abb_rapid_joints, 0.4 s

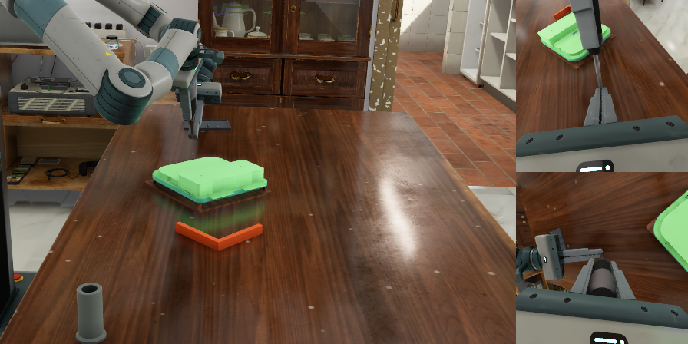R joints 48 35 -63 123 -115 77 92, 480 -22 141, 5 50 -86, -27 -83 -49, 35. L joints 48 43 -79 105 -87 45 -53, 488 41 53, -8 -73 -68, -99 12 0, 2. Torso joints 766. Base. Camera 543 -1973 654, 6 94 -33, 100 -5 4
T_ROB_R: MoveAbsJ [47.7,34.8,-63.2,122.7,-114.7,77.0,91.9], vmax, fine, tool0;
T_ROB_R: g_MoveTo 35.0;
T_ROB_L: MoveAbsJ [48.3,42.8,-78.7,104.8,-87.5,45.1,-52.8], vmax, fine, tool0;
T_ROB_L: g_MoveTo 1.8;
Set_torso [766.0];
Set_base [0.0,0.0,0.0];

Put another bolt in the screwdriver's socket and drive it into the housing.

T_ROB_R: MoveAbsJ [51.0,35.8,-67.3,122.5,-113.6,74.7,66.2], vmax, fine, tool0;
T_ROB_R: g_MoveTo 25.0;
T_ROB_L: MoveAbsJ [48.3,42.7,-78.7,104.7,-87.6,45.0,-52.8], vmax, fine, tool0;
T_ROB_L: g_MoveTo 0.0;
Set_torso [767.5];
Set_base [0.1,0.1,0.0];
